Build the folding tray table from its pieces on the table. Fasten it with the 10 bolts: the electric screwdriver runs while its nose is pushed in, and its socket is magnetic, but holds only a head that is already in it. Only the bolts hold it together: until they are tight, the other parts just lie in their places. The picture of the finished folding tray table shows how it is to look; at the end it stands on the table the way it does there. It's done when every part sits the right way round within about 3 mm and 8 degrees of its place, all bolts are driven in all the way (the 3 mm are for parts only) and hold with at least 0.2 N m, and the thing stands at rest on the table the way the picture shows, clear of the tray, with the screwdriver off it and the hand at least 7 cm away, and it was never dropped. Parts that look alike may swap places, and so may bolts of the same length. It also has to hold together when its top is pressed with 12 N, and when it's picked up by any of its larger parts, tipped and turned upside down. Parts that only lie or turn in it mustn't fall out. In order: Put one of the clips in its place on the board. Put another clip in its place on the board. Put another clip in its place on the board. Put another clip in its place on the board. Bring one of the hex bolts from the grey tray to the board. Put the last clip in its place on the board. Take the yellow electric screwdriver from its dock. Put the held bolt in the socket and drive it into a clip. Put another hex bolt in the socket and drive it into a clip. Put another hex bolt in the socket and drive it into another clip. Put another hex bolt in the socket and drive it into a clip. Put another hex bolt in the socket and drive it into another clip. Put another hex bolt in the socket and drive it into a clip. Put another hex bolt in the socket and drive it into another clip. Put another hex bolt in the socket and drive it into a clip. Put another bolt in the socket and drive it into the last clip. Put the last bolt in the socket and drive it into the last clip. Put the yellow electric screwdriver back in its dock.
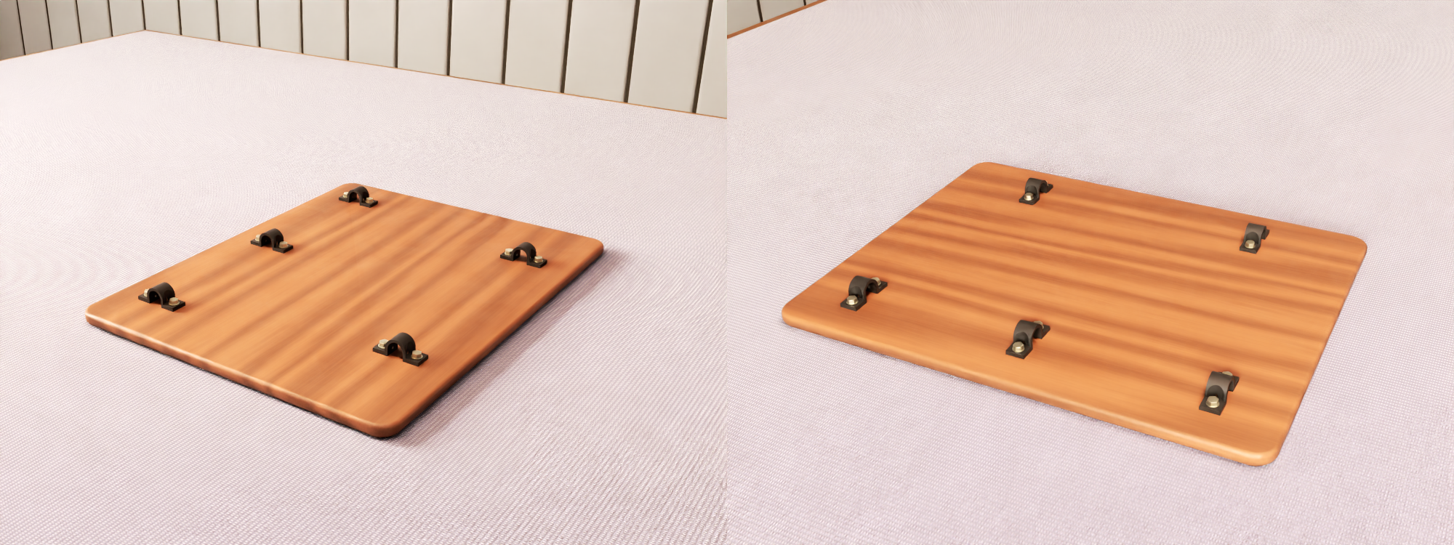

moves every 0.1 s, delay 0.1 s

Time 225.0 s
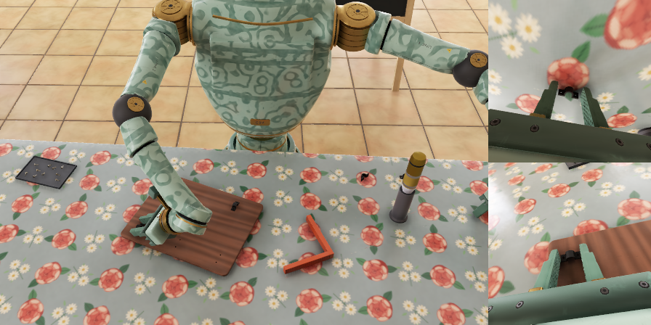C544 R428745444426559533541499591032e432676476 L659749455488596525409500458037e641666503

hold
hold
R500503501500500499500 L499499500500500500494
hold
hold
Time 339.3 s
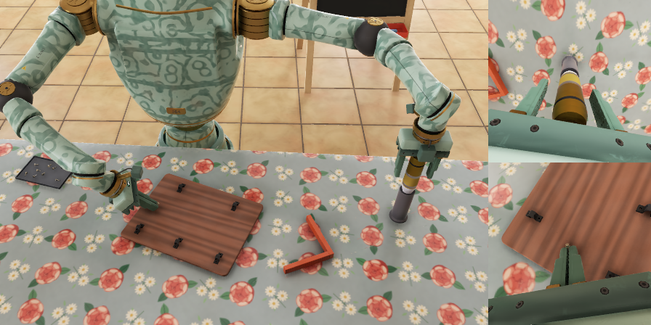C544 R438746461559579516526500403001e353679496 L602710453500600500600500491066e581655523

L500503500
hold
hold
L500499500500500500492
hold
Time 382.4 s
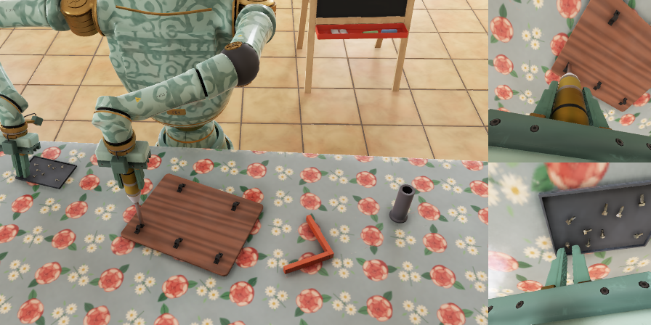C544 R337748493495595468599499483010e310659565 L431709446500600500600500491037e497643476

hold
hold
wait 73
R501500501500500500490
L500499500
L500498500
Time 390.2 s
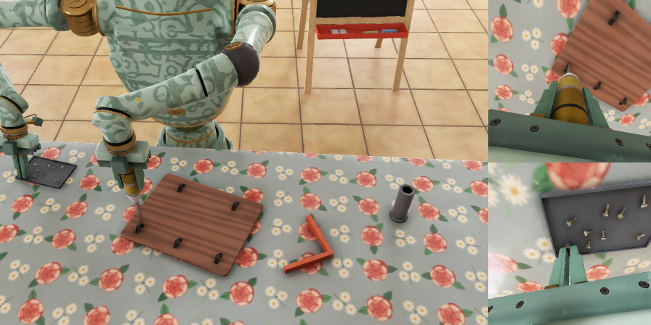C544 R337748493495595468599500484001e310659565 L431709446500600500600500491037e497643476

R500500500
L500497500
L499497499
hold
hold
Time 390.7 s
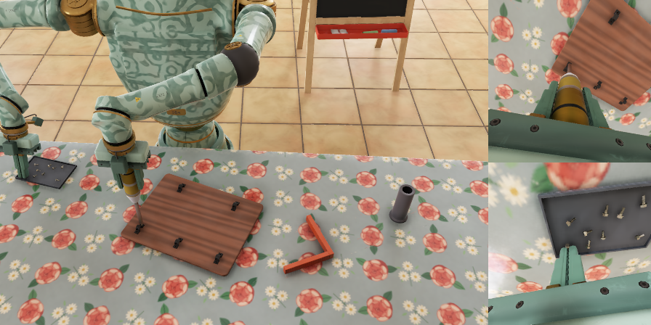C544 R337748493495595468599499484001e310659565 L431708446500600500600500491037e496643476

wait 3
L500499501
hold
hold
L500499500
hold
L500499501
L501500501
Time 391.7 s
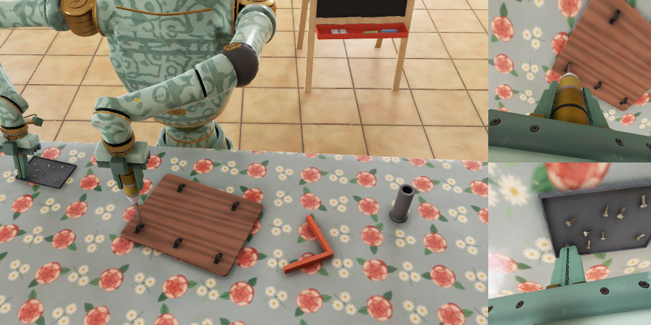C544 R337748493495595468599499484001e310659565 L431709446500600500600500491037e496643476

L501500501
hold
L500499501
hold
hold
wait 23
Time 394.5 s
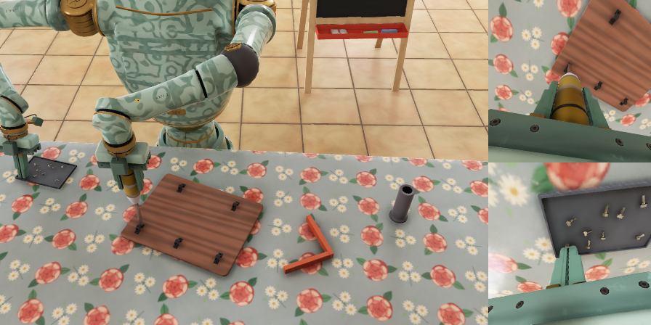C544 R337748493495595468599499484001e310659565 L431709446500600500600500491037e496643476

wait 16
L501499501
L501500501
hold
L500500500
hold
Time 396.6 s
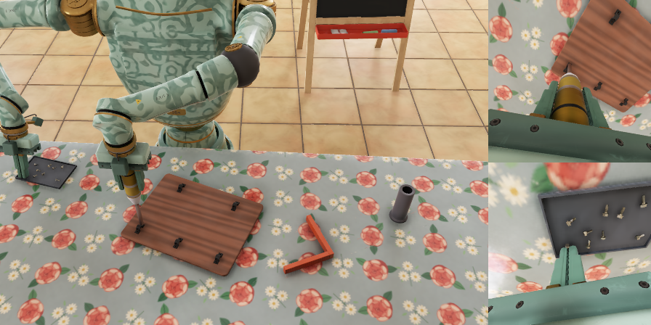C544 R337748493495595468599499484001e310659565 L431710446500600500600500491037e497643475

hold
hold
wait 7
R500497500
R500493500
R503485500500497501500
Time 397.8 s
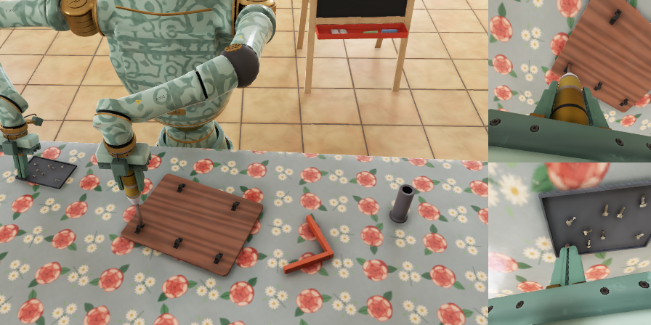C544 R337748493495595468599499484001e310659565 L431710446500600500600500491037e496643475

R506479500500494501500
R511477499500486503500
R518479497501476505500
R524482496501467507500
R529485495500461507500
